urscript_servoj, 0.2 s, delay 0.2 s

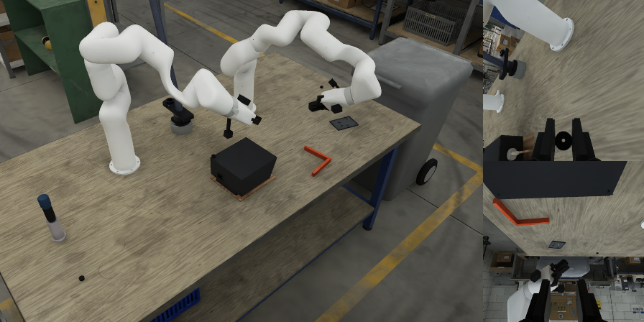R joints 48 -5 -11 130 66 41 79, 419 59 259, 1 76 -65, -100 0 -1, 25. L joints 1 39 -26 86 16 118 117, 427 423 164, -76 -39 -53, 18 65 -74, 16. Camera 1377 -846 1172, -57 50 -65, 66 76 1
servoj([0.8409, -0.0833, -0.1972, 2.2698, 1.1530, 0.7132, 1.3822]) # right
rq_move(182) # right
servoj([0.0097, 0.6753, -0.4562, 1.5007, 0.2744, 2.0591, 2.0373]) # left
rq_move(208) # left

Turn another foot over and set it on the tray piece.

servoj([0.8416, -0.0843, -0.1972, 2.2724, 1.1569, 0.7094, 1.3767]) # right
servoj([0.0410, 0.6215, -0.3878, 1.5866, 0.5115, 2.1676, 2.1073]) # left
rq_move(225) # left
